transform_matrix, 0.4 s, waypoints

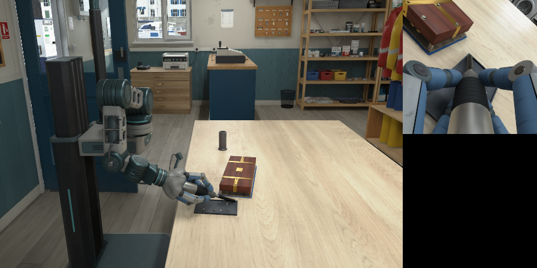R 434 -392 808, 89 13 -44, 6 -98 -17, 25, tips 0 -27 155, 28 0 156, 0 17 156, -16 0 156. Base. Camera 430 -1495 1374, -1 95 -30, 100 1 -1
matrix: 0.453 0.060 0.889 0.434 -0.120 -0.984 0.128 -0.392 0.883 -0.165 -0.439 0.808; gripper: 0.025; thumb: 0.000 -0.027 0.155; index: 0.028 0.000 0.156; middle: 0.000 0.017 0.156; ring: -0.016 0.000 0.156
base: 0.000 0.000 0.000

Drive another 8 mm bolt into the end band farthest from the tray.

matrix: 0.436 0.140 0.889 0.436 0.049 -0.990 0.131 -0.392 0.898 -0.014 -0.439 0.809; gripper: 0.010; thumb: 0.001 0.001 0.140; index: -0.014 -0.010 0.128; middle: 0.006 -0.012 0.136; ring: 0.014 -0.011 0.137
